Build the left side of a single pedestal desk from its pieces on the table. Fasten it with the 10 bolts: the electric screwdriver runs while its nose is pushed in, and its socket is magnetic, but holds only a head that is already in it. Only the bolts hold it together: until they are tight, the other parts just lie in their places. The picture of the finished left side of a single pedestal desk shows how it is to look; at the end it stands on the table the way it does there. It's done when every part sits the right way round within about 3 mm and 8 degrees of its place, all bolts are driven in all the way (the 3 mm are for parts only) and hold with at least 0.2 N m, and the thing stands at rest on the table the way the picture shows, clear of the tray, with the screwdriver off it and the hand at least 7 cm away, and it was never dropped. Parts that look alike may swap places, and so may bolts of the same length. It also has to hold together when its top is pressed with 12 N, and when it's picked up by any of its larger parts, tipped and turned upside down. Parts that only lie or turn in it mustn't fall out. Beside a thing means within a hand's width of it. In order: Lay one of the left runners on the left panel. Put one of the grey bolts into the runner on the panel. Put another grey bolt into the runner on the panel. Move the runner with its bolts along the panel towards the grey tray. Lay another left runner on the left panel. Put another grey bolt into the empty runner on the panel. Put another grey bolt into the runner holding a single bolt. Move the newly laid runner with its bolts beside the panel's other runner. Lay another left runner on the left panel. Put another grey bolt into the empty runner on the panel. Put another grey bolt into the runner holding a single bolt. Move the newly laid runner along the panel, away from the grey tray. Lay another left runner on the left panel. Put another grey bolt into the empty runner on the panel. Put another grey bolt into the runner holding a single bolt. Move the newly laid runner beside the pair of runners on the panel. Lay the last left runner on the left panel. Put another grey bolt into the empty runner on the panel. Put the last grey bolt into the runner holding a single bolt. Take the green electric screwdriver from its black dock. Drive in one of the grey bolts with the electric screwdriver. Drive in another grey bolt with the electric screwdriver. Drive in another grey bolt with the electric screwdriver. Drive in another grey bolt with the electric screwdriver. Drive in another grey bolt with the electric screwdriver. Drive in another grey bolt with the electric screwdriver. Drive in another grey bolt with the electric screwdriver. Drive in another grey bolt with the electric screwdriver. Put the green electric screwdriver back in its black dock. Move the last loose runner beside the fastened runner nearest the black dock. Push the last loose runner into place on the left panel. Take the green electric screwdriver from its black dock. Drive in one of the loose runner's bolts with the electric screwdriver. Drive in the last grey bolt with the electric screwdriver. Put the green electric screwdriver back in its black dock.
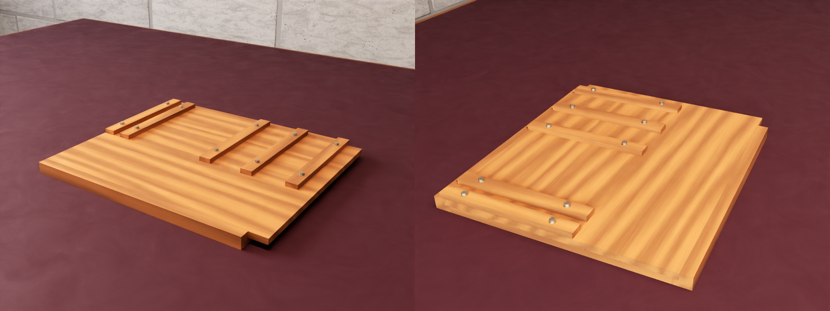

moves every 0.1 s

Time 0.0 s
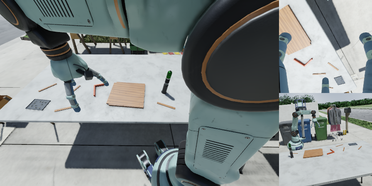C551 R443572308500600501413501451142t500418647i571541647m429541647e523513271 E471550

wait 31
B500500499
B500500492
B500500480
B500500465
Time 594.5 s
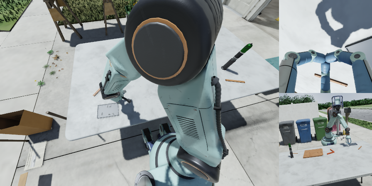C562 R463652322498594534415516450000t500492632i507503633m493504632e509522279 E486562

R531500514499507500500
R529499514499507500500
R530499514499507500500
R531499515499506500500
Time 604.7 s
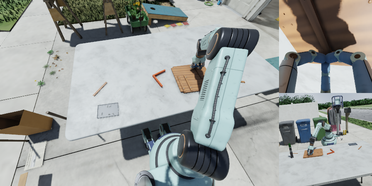C562 R622656397533593515423517561000t500493632i507504633m493504633e572553319 E486562

hold
hold
hold
hold
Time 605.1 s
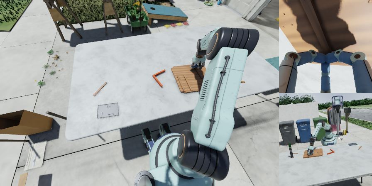C562 R622656397533593515423517561000t500493632i507504633m493504633e572553319 E486562

hold
Rt500501499
R500501500
hold
R500501500
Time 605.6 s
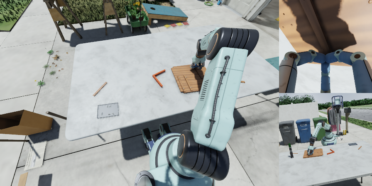C562 R622656397533593515423517561000t500492632i507504633m493504632e572553319 E486562

hold
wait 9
R500501500t500501500i495497496m503499499
Ri498499499m501500500
Rt500499500i501500500m499500500
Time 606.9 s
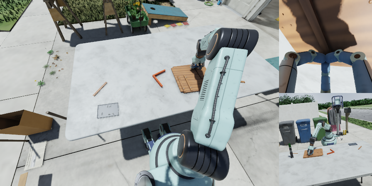C562 R622657397533593515423517561000t500492632i507504633m493504633e572553319 E486562

Rt500497500i503502500m497501500
Rt500495500i504502500m496502500
Ri504502500
hold
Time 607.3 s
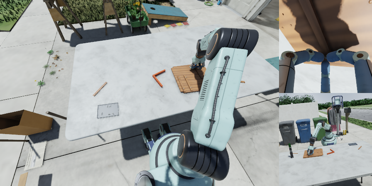C562 R622657397533593515423517561008t500487632i511506633m490506633e572553319 E486562

Ri501501500m499501500
Rt500498500i502501500m498501500
R500498500
R500494500i501501500
R499488500
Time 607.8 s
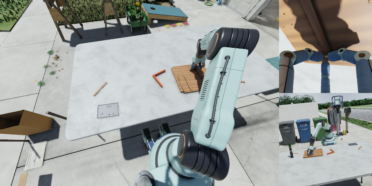C562 R622656397533593515423517561013t500485632i512507633m488507633e572553319 E486562

R498484500
R498488500
hold
hold
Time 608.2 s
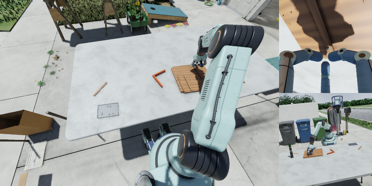C562 R622651397533593515423517561013t500485632i512507633m488507633e571550318 E486562

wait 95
R499500499
R495500497500501500500
R488500493500503501500
R478501488501505502500
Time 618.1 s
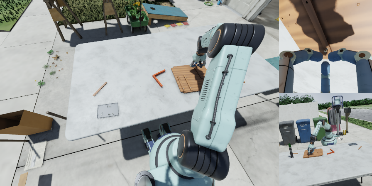C562 R619651395533594514424517563013t500485632i512507633m488507633e570549317 E486562

R469501483502507503500
R461501478502509503500
R457501475501510504500
R455501475501510504500
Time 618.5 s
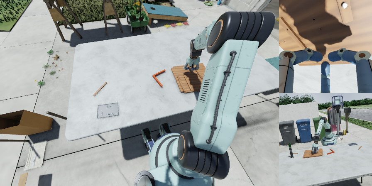C562 R603651386530594513432511572013t500485632i512507633m488507633e562539312 E486562

R455501474501510504500
R454500474502510504500
R454500474501511504500
R454501474501511505500
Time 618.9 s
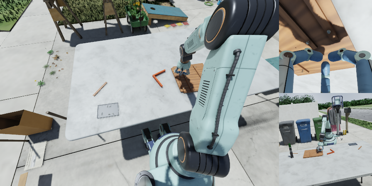C562 R582651375527596512444506583013t500485632i512507633m488507633e553531306 E486562

R455502474501510505500
R455501474501511504500
R454501474501511504500
R455501475501510504500
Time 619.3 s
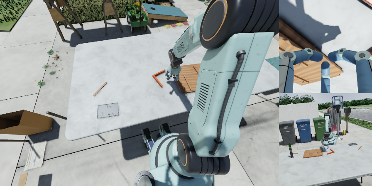C562 R562652363523597511458500591013t500485632i512507633m488507633e545526300 E486562

R454501475500511504500
R454501476500511504500
R454501475501510504500
R453501474501510504500
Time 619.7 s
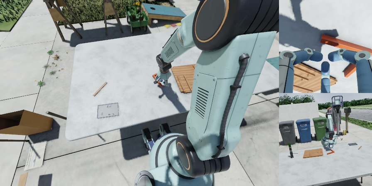C562 R542652352520598509473497596013t500485632i512507633m488507633e538522294 E486562

R454501475500511505500
R455502475500511504500
R454502474500511504500
R454501475500511504500
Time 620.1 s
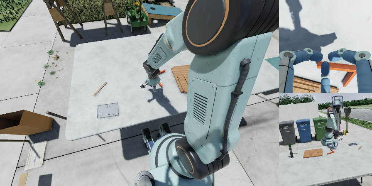C562 R521653340516598507490494599013t500485632i512507633m488507633e531520290 E486562

R455501474500511504500
R455502474500510504500
R453501474500510504500
R453501475499511504500
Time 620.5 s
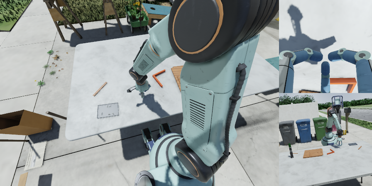C562 R501653329513599506506493600013t500485632i512507633m488507633e524520286 E486562

R453501476499511504500
R453501475499511504500
R454502474499511504500
R454502476500511504500
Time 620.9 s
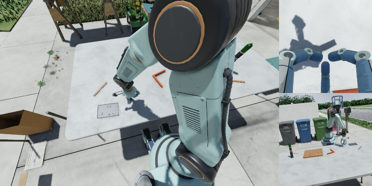C562 R481654317509600504523494597013t500485632i512507633m488507633e516521284 E486562

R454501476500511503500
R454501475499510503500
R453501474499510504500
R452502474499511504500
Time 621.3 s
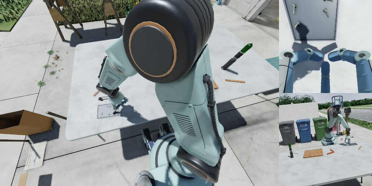C562 R461654306505600503539496592013t500485632i512507633m488507633e507524281 E486562

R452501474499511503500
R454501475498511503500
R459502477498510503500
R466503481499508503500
